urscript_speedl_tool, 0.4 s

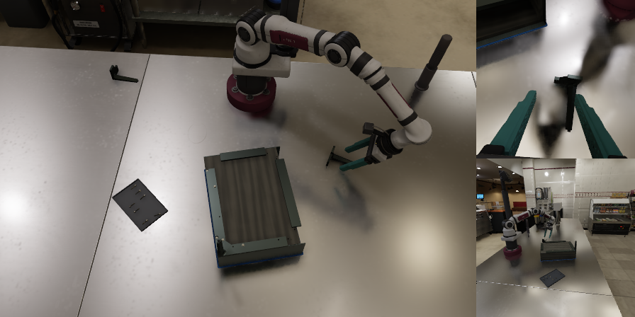R 320 1042 668, -53 82 21, 35 -1 94, 58. Camera 1108, 0 84 54, 100 0 0

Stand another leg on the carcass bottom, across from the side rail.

speedl(in_tool([-0.003, 0.006, 0.028, -0.01, 0.05, 0.04]), a=5)
rq_move(71)
